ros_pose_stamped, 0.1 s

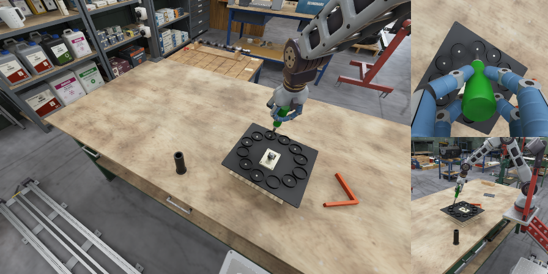R 794 227 276, 30 -2 -95, 44 -89 15, 11, tips 21 -14 144, 18 13 144, -18 4 141, -18 -5 142. Base. Head 30 48. Camera 247 229 684, 58 33 -74, 50 -87 0
pose: {position: {x: 0.7944, y: 0.2274, z: 0.2757}, orientation: {x: 0.960, y: 0.235, z: 0.145, w: 0.045}}
gripper: {position: 0.0110}
thumb: {thumb_x: 0.0206, thumb_y: -0.0141, thumb_z: 0.1437}
index: {index_x: 0.0184, index_y: 0.0129, index_z: 0.1445}
middle: {middle_x: -0.0184, middle_y: 0.0043, middle_z: 0.1413}
ring: {ring_x: -0.0184, ring_y: -0.0053, ring_z: 0.1422}
base: {forward: 0.0000, left: 0.0000, turn_left: 0.000}
head: {pan: 0.518, tilt: 0.838}

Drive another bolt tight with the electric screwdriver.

pose: {position: {x: 0.7962, y: 0.2284, z: 0.2767}, orientation: {x: 0.960, y: 0.235, z: 0.146, w: 0.045}}
gripper: {position: 0.0000}
thumb: {thumb_x: 0.0179, thumb_y: 0.0119, thumb_z: 0.1288}
index: {index_x: 0.0184, index_y: -0.0260, index_z: 0.1183}
middle: {middle_x: -0.0184, middle_y: -0.0250, middle_z: 0.1196}
ring: {ring_x: -0.0184, ring_y: 0.0251, ring_z: 0.1194}
